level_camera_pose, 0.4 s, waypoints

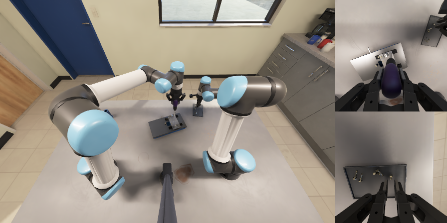R 288 814 693, 0 100 -1, 20 1 98, 14. L 58 616 552, 2 100 0, 100 -2 1, 34. Camera 1616, 0 80 60, 100 0 0
R572704423500600499520501598014 L514654388502600500600498501034

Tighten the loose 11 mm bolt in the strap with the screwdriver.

R572706423500600499521501598008 L514651388502600500600498501025
